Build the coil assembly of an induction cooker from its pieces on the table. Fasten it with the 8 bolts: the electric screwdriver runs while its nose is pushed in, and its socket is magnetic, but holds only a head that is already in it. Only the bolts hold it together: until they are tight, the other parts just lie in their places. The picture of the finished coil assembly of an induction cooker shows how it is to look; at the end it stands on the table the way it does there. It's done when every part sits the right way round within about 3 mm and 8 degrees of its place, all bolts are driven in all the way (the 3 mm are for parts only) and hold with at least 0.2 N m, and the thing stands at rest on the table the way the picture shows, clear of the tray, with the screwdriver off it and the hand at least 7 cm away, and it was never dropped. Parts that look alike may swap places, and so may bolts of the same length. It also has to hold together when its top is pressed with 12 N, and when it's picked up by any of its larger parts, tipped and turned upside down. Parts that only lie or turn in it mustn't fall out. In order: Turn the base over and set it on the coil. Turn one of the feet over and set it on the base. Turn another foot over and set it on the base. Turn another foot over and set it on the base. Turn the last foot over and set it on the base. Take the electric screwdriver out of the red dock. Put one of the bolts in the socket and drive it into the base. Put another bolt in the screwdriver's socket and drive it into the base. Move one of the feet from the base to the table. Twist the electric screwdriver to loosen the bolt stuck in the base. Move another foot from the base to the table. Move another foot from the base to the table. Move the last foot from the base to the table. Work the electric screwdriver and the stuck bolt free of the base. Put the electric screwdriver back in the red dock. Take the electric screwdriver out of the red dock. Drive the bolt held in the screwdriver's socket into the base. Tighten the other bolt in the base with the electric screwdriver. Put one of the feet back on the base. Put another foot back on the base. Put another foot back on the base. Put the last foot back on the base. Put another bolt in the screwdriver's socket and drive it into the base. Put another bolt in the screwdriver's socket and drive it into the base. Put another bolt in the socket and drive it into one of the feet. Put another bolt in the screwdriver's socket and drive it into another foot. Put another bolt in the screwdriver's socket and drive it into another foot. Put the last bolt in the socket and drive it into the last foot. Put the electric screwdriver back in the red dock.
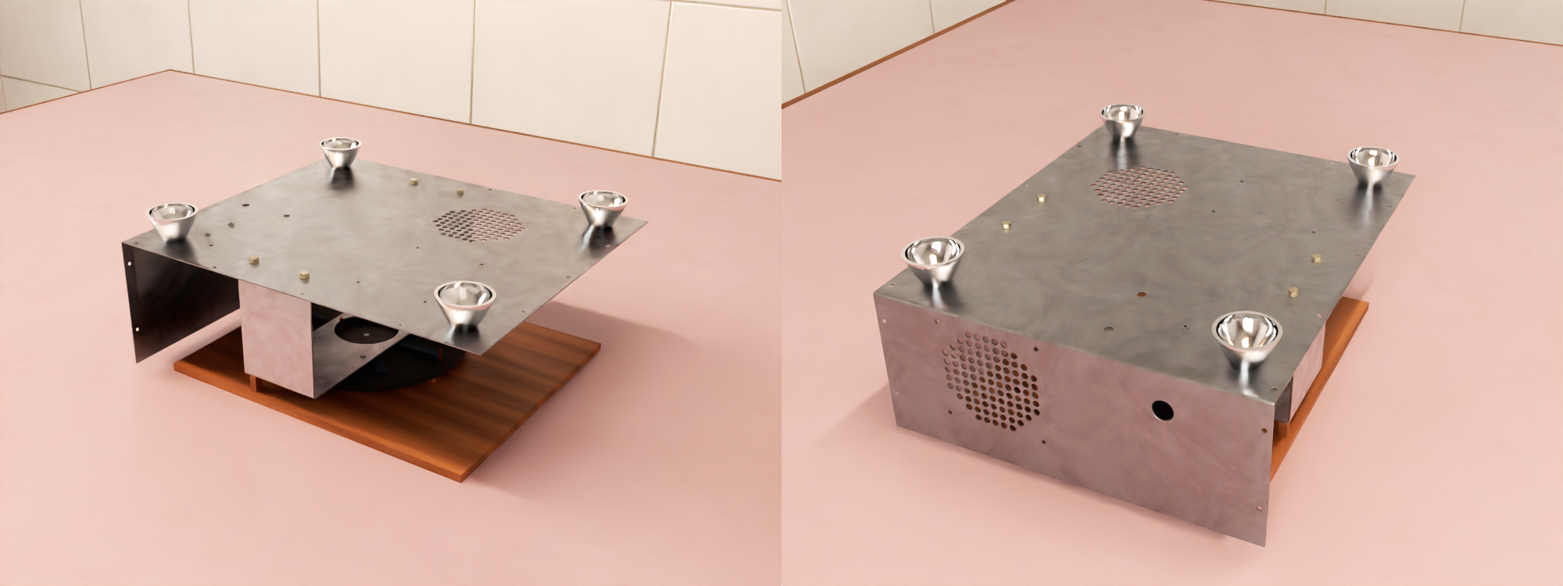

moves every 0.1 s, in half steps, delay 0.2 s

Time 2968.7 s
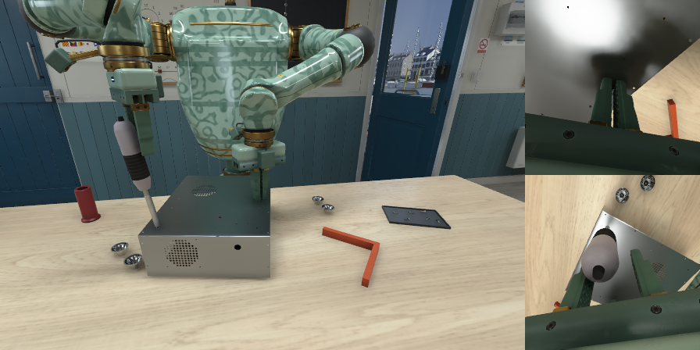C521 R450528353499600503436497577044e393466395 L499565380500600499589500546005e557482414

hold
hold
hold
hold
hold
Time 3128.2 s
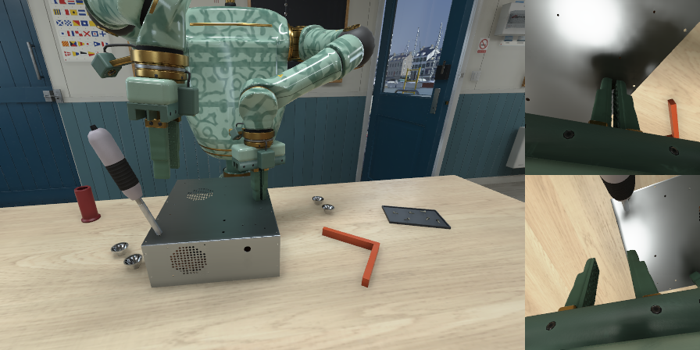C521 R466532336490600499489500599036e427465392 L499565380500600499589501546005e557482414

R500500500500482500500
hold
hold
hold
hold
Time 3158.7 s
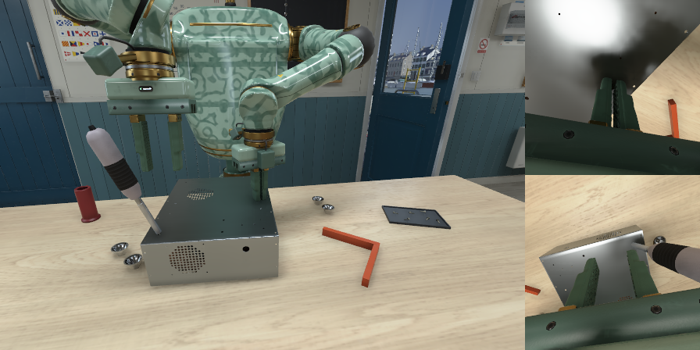C521 R463532339501600491400500495036e411460392 L499565380500600499589501546005e557482414

hold
hold
R501496497
R499488498
R499472498
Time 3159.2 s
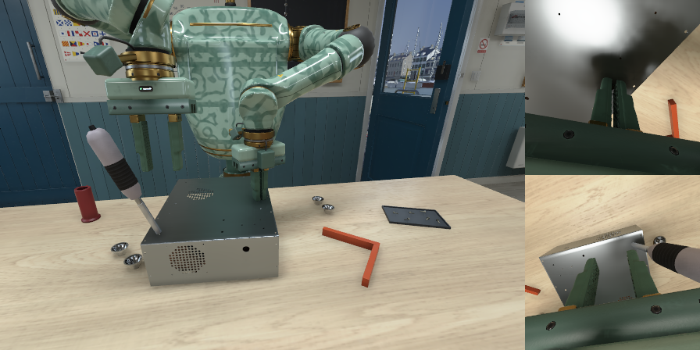C521 R463531339501600491400500495036e411460392 L499565380500600499589501546005e557482414

R501458497
R501446497
R500440500
R498440501
R500444500502500499524
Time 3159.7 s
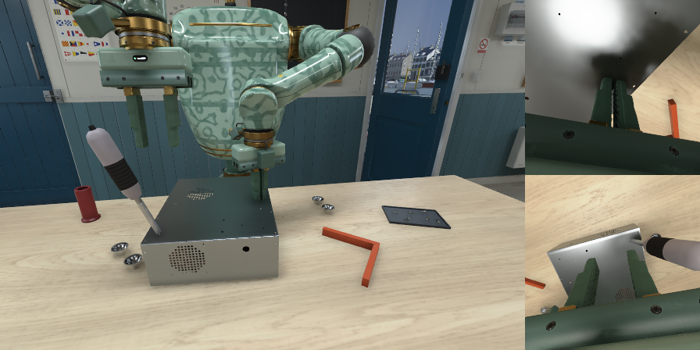C521 R463519339501600491400500495036e410453393 L499565380500600499589501546005e557482414

R502454496
R501470495
R498486497502510499500
R493496497502524496500
R489500497503534493500
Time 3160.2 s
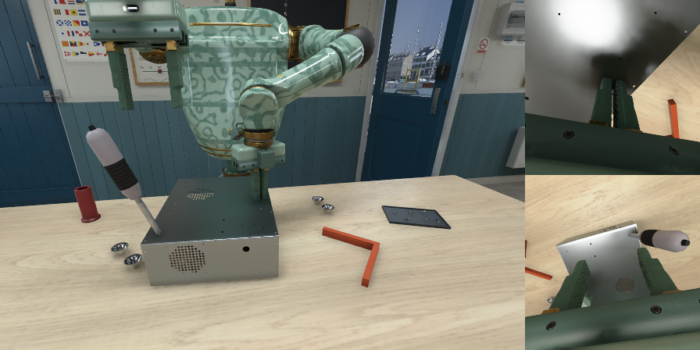C521 R463509339501600491400501498060e411448395 L499565380500600499589501546005e557482414

R489500497503536493500
R490502499504536495500
R490504499504536495500
R489504497505536492500
R489504497505534492500
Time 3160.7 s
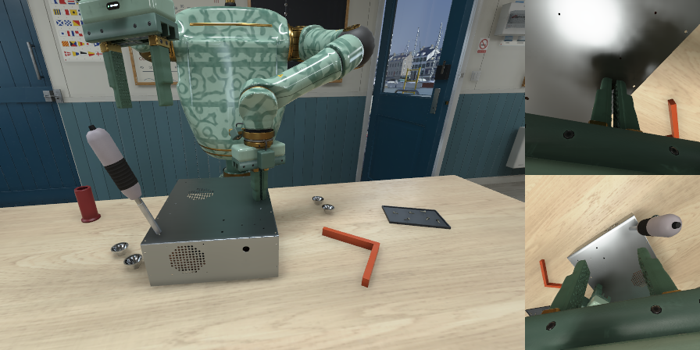C521 R459509339504600494405506531060e407449395 L499565380500600499589501546005e557482414

R489502497504534495500
R492502498505534497500
R492502498507536496500
R489504497506536494500
R487502498504534495500
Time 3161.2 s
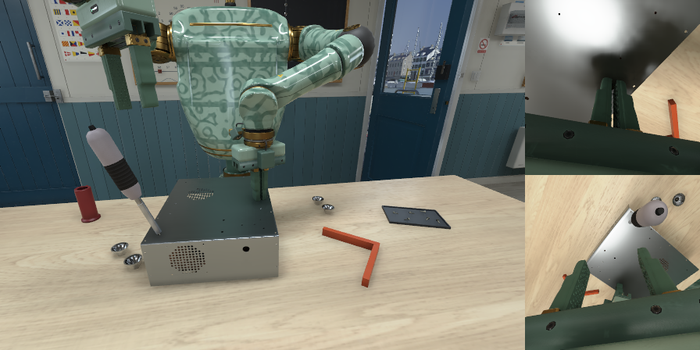C521 R457509339508600497422508562060e405450395 L499565380500600499589501546005e557482414

R487502498506536494500
R489502497507536496500
R487502498507534496500
R488502500507534496500
R490502499507534496500
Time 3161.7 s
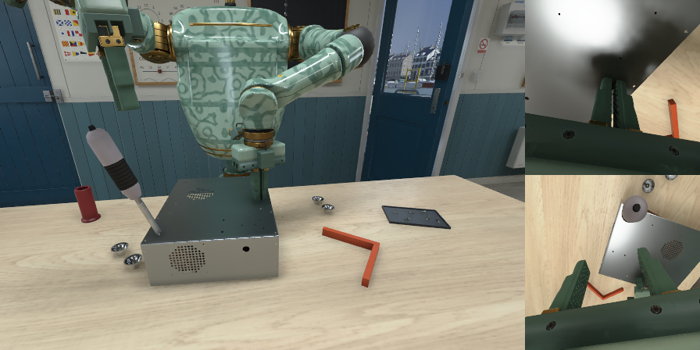C521 R453509339511599499447507585060e401451395 L499565380500600499589501546005e557482414

R492502498507534496500
R492500498507536496500
R490500499508534498500
R490502499508534498500
R489502497508534498500
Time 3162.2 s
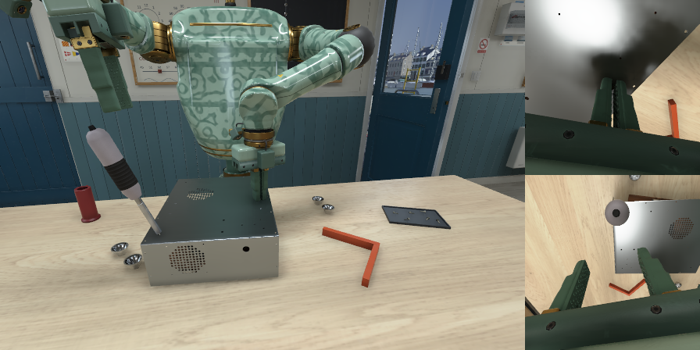C521 R450509339515599501479502598060e398452396 L499565380500600499589501546005e557482414

R489502497508534498500
R489502497508534498500
R488502500510534497500
R488502500510534497500
R490502499508534498500
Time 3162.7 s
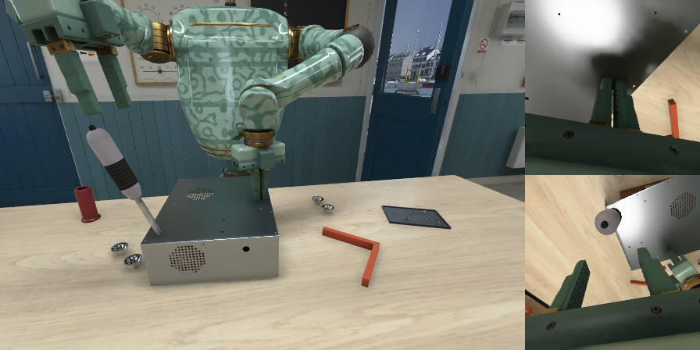C521 R447510339519598504515493599060e395453396 L499565380500600499589501546005e557482414

R489502497509534499500
R489502497511532498500
R489502497511532498500
R491502496509534499500
R492502498509534499500
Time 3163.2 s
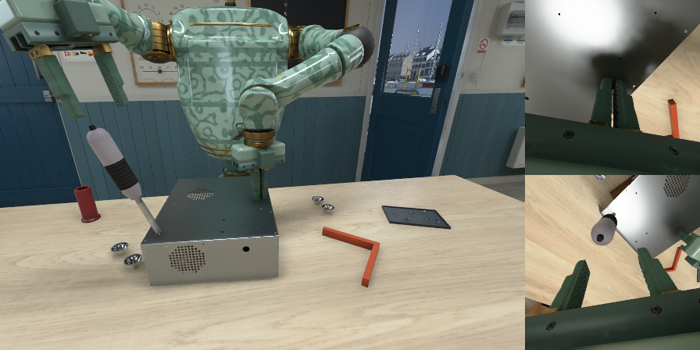C521 R444510339522597506546484587060e393454397 L499565380500600499589501546005e557482414

R492502498511534498500
R490502499512534500500
R488502500512534500500
R490502499511534498500
R489502497512536500500
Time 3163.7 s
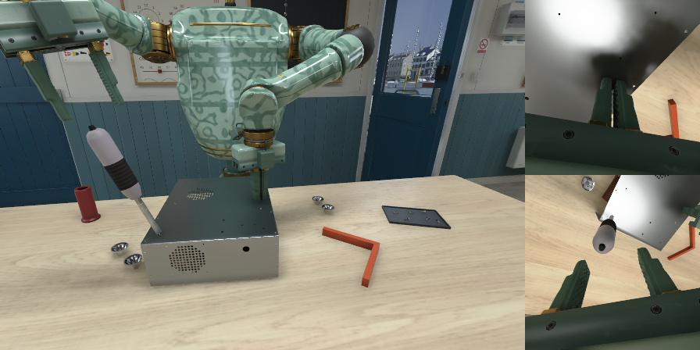C521 R441510339525597509572476566060e391455397 L499565380500600499589501546005e557482414

R489500497512536500500
R490500499512534500500
R490502499514534501500
R489502497514536501500
R493502497509524499500
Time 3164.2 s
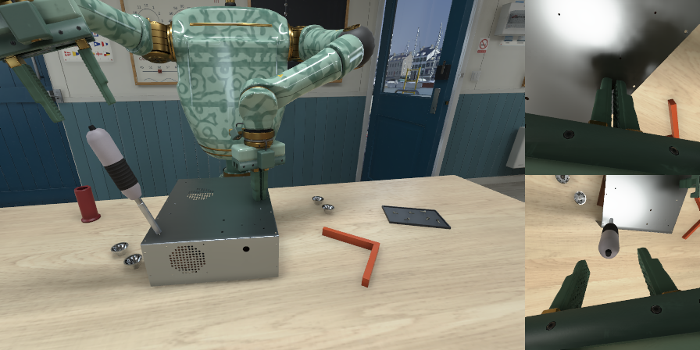C521 R438510339528595511589470534060e390456397 L499565380500600499589501546005e557482414

R499500498503508501500
hold
R501502497500500500500
hold
hold
